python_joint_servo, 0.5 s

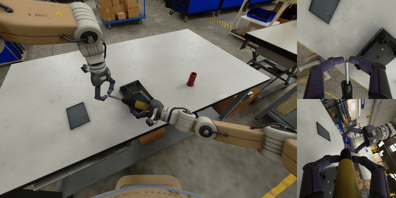R joints 46 25 -85 97 11 0 70, 424 80 160, 40 91 -2, 35 -13 93, 23, tips 0 -22 130, 0 18 131. L joints 112 9 -122 72 -71 28 -50, 465 187 149, -4 2 -100, 93 -37 -4, 9, tips 0 13 130, 0 -13 130. Torso joints 460. Base. Head 0 50. Camera 103 0 565, 64 0 -77, 0 -100 0
right.servo_j([0.809, 0.439, -1.486, 1.692, 0.195, 0.000, 1.218])
right.gripper.move(0.023)
right.move_thumb(0.000, -0.022, 0.130)
right.move_index(0.000, 0.018, 0.131)
left.servo_j([1.953, 0.158, -2.124, 1.264, -1.232, 0.496, -0.873])
left.gripper.move(0.009)
left.move_thumb(0.000, 0.013, 0.130)
left.move_index(0.000, -0.013, 0.130)
torso.move(0.460)
base.move(0.000, 0.000, 0.000)
head.move(0.001, 0.873)

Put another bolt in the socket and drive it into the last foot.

right.servo_j([0.813, 0.448, -1.502, 1.693, 0.209, 0.007, 1.223])
right.gripper.move(0.008)
right.move_thumb(0.000, -0.002, 0.116)
right.move_index(0.000, -0.011, 0.111)
left.servo_j([1.961, 0.177, -2.156, 1.225, -1.233, 0.523, -0.932])
left.gripper.move(0.011)
left.move_thumb(0.000, 0.014, 0.130)
left.move_index(0.000, -0.013, 0.131)
torso.move(0.464)
